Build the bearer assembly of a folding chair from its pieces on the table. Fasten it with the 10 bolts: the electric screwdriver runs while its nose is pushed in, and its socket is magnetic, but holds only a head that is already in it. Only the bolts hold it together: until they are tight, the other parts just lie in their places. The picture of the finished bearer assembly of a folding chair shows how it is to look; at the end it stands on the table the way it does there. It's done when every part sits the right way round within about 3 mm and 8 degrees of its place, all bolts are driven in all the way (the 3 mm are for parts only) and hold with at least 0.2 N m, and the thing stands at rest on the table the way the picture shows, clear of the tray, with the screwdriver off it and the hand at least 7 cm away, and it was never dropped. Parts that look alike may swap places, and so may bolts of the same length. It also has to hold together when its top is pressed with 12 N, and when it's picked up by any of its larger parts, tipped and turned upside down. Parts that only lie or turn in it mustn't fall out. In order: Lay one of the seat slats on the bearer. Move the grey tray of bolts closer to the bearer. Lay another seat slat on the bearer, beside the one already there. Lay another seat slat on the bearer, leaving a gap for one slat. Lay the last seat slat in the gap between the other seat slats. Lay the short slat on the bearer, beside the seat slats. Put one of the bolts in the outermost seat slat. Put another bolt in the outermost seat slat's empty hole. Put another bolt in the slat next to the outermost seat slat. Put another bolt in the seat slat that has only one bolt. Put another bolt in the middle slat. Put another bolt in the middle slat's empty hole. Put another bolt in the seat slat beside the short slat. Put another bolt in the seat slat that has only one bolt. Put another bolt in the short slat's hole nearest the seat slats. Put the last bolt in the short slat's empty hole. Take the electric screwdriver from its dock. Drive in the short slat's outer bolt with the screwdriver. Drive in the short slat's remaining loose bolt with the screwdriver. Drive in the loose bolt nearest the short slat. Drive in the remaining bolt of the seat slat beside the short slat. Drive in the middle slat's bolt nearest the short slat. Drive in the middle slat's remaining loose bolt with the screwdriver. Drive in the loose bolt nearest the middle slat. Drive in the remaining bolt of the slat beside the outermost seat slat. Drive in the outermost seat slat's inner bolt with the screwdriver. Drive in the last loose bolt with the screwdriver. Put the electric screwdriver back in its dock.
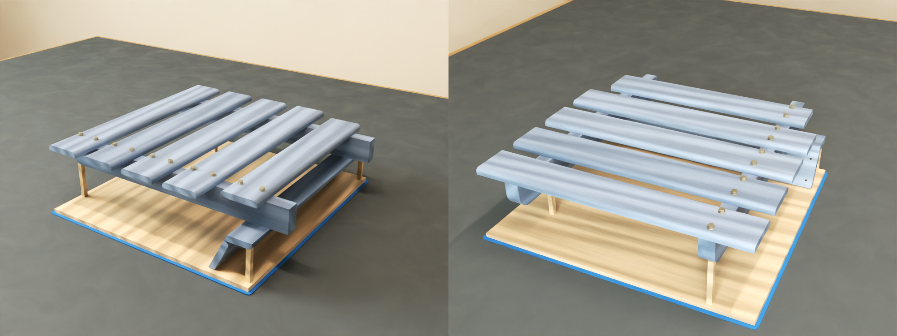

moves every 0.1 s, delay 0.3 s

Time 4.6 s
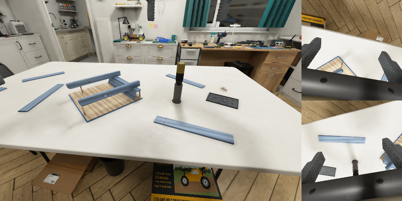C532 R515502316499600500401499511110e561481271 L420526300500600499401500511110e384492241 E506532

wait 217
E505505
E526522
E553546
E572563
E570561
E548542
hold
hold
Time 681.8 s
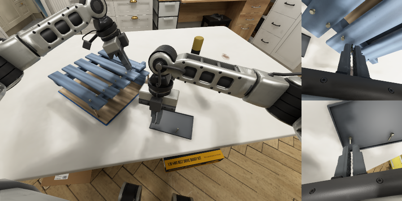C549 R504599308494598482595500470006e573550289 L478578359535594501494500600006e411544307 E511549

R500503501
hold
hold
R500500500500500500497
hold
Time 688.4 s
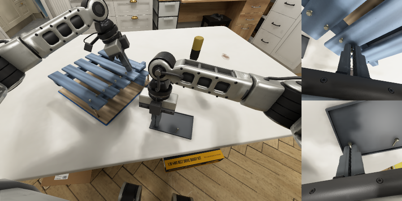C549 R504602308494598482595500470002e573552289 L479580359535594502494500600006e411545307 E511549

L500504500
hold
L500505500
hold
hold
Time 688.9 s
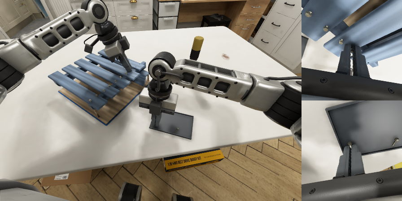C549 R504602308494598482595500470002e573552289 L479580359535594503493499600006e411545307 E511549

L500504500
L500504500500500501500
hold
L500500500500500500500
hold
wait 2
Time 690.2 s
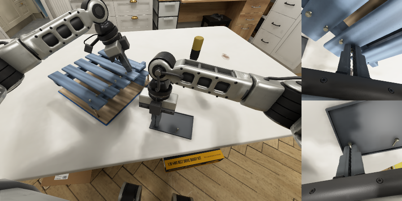C549 R504602308494598482595500470002e573552289 L479580359535594503493499600006e411545307 E511549

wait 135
R500497500501499500500
R501489502502497500500 L500501500499500500500
R502484504505493499500
R502485507508489498500
R502489509510486498500 L500501500500500500514
R502491511511485499500 L500501500500500500506
R502493511511484499500
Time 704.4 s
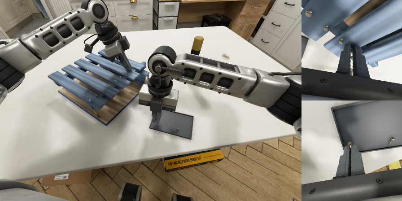C549 R504597310497599489598501480002e573548290 L479580359535594502493500600006e411545307 E511549

R502496510511485499500
R502497510511485500500
R502497510512484502500
R501496510511484502500 L500498500
R501496510511485502500 L499490501
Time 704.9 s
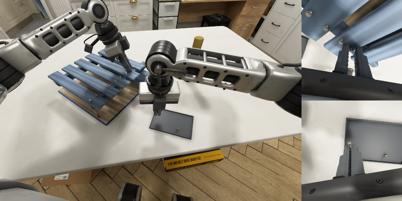C549 R505594315499600507600500505002e574544290 L479580359535594502493500600012e411545307 E511549

R500496510511485503500 L500483501
R500496510511485504500 L500482500
R499495510510484505500 L500486499
R499495510510484505500 L500492500
R500495510510485506500
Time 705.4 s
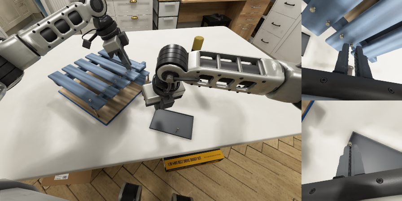C549 R506592321489595528593500536002e582542288 L478575359535594502493500600012e411543307 E511549

R500495509510485506500
R499495508509485507500
R498495508509484508500
R499495508509484508500
R499494508508485508500
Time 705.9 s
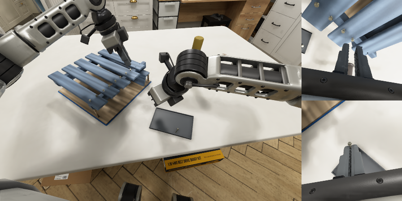C549 R505589325470587539579500561002e591544283 L479573359535594502493500600012e412542308 E511549

R498495508507485509500
R498495508507485509500
R499495507507484509500
R500495506506484510500
R500494506505484510500
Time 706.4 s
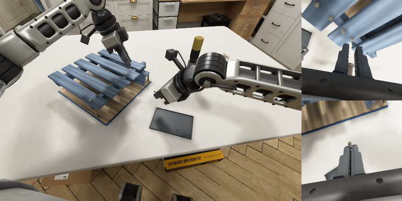C549 R505586329448576539561501579002e598546278 L478573359535594502493500600012e412542308 E511549

R499493506505485511500
R499493506505485511500 L501497499
R499494505504484511500 L504488497
R499494504503484511500 L512482490500500501500
R499494504503484511500 L524485479499500504500
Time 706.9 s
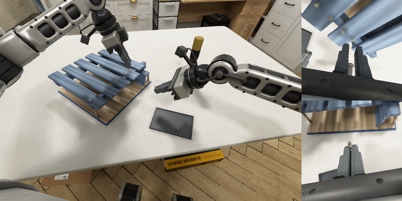C549 R504583333424559527534500594002e602551273 L479573359535594502493500600012e412542308 E511549

R499494503502484511500 L533490471499500506500
R500495503501485511500 L537493467499501506500
R500495503501486510500 L537495467500501505500
R500496502501489508500 L537499468500500506500e525494509
R499497501500493505500 L531504474499500505500
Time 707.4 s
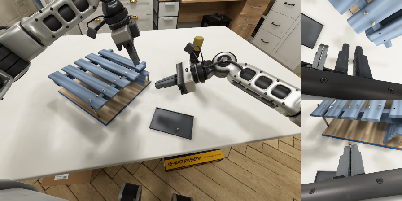C549 R504580335410543507508501600002e597559273 L489566349529596502493500600012e416540310 E511549

R500499501500497502500 L519511484499500503500
L507515494
R499500500
L500503500
L500500500
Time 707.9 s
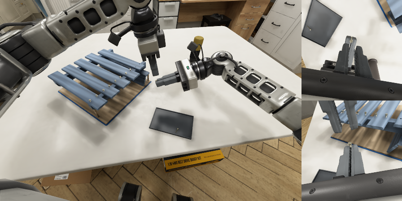C549 R504578336406533495494500600002e591563276 L504568336521598501494500600012e428538314 E511549

hold
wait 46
L500502500500500499500
L500507500500500496500
L500512500501500494500
R500500500 L500513499
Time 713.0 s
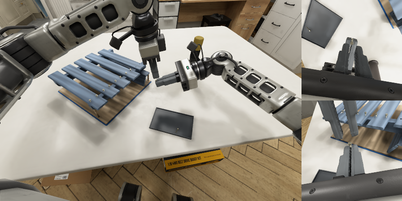C549 R504578336406533495494500600002e591563276 L504570336522598501494501600012e427540314 E511549

L501510500500500498500
L501505500
hold
hold
L500500500500500500488
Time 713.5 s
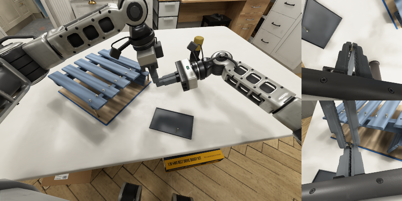C549 R504578336406533495494500600002e591563276 L504575336528596501494500600012e424544312 E511549

hold
hold
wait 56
R500500500500500500514
R500500500500500500506
R500500500500500500493
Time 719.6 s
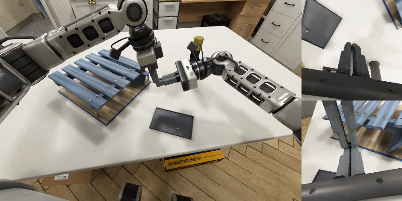C549 R504578336406534495495500600002e591563276 L504575336528596501494501600006e424544312 E511549

hold
hold
R507500500 L497500505
R517500501500502499500 L492499512
R520502499500506495500 L484498523
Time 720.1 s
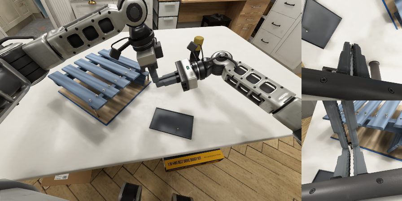C549 R504578336406534495494500600008e591563276 L504575336528596501494500600006e424544312 E511549

R515504497500511491500 L477497532
R509505495500513489500 L473497538
R506505495499514488500 L474497539
R504505494498515488500 L475497538
R504505494498515488500 L475498537
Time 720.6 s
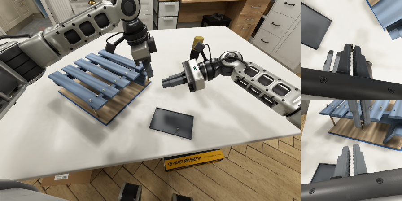C549 R511579336408540503503500600008e597561272 L498574345528596501494501600006e422543312 E511549

R504505494497515488500 L480503529
R505505494496515488500 L488508517
R504505494495515488500 L494509508
R504505494494515488500
R504505493494515489500
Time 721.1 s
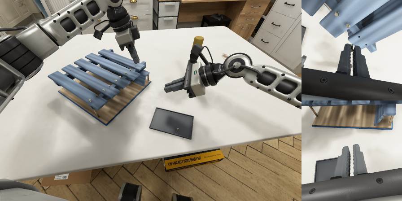C549 R513582332425561526532500595008e607549268 L485574365528596501494501600006e423540313 E511549

R505505493494515489500
R504505493493515490500
R504505492492515490500
R504504491492515490500e489488512
R504504490491515491500
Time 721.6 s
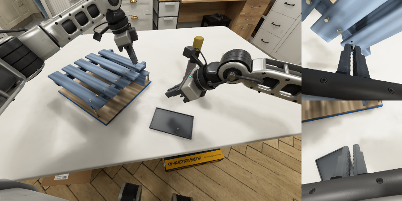C549 R515585329445576535554500584008e607543271 L484576366528596501494500600006e423541313 E511549

R504504490491515491500
R505505490490515491500
R505504490490515492500
R504504489490515493500
R504503489489515494500
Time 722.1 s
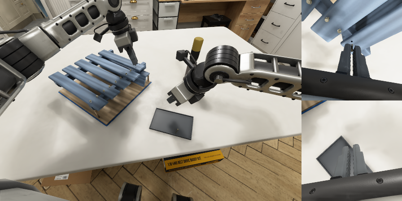C549 R518588324469589534575501566008e601539277 L484577366528596501494500600006e423541312 E511549

R503503489489515494500
R503503489489515494500
R502503489488515495500
R502503489488514496500
R502502488488514497500
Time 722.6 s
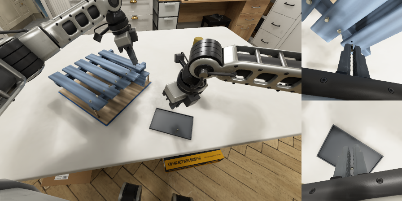C549 R520590318489597521590501543008e594536282 L484577366528596501494500600006e423541312 E511549

R502502488488515497500
R502502488488515498500
R502503488488515499500e496501502
R501502488487515499500
R501501489487514500500
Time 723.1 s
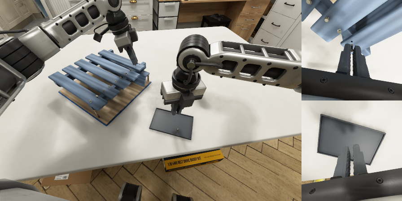C549 R521591311500600499599500514008e588537286 L484577366528596501494500600006e423541312 E511549

R500501489488514501500
R500502488488515501500
R499502488488515502500
R499503489488515503500
R499505490488514503500
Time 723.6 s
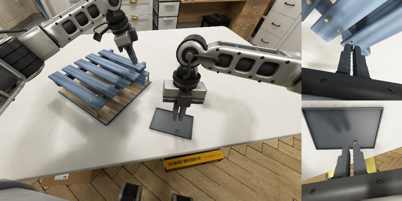C549 R521592306497598479599501490008e588538286 L484576366528596501494500600006e423541312 E511549

R499508492490512503500
R499511494493508502500
R499509496496504501500
R499504499499502501500
R500501500
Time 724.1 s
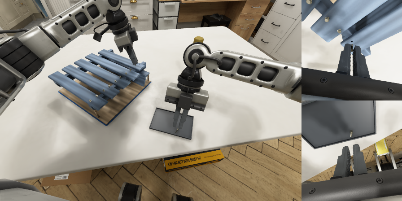C549 R521594300483590460593500463008e591544283 L484576366528596501494500600006e423541312 E511549

hold
hold
hold
hold
hold
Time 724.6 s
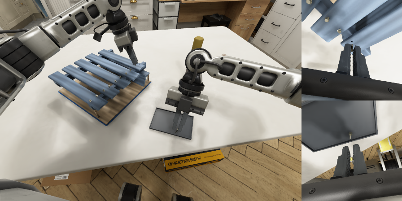C549 R521596299481589458592501460008e591545283 L484576366528596501494500600006e423541312 E511549

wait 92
R500505500 L500502499
R501512501500499500500 L500506498
R501516501 L500508499
R501513500 L500507500
R501508499 L501504500
hold
R500501500
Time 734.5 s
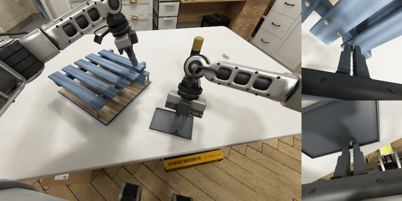C549 R521602300482589458592501461008e591548282 L484579366528596501494500600006e422542312 E511549

R500501500500500500497 L500500500
hold
R500501500500500500497
hold
hold
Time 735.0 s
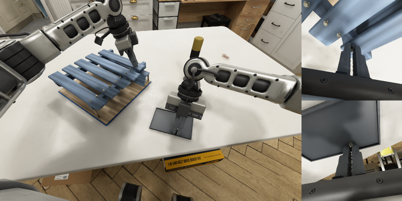C549 R521602300482589458592501461002e591548282 L484579366528596501494500600006e423543312 E511549

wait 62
R500499500500499500500
R500492501502497499500 L500502500
R500485503504495498500 L500504500
R500484507507490498500
R499487510509486497500 L500501500500500500515
R498491511510485497500 L500500500500500500506
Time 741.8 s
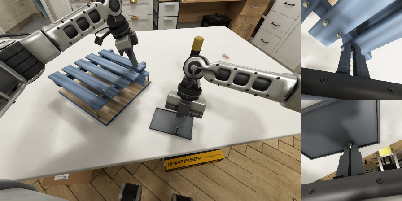C549 R521600300484590460593501464002e591547283 L484580366528596501494500600006e422543312 E511549

R499494511510485498500
R499496512511485499500
R498496512511485499500
R497496512511484500500
R496497512511484501500 L500498500
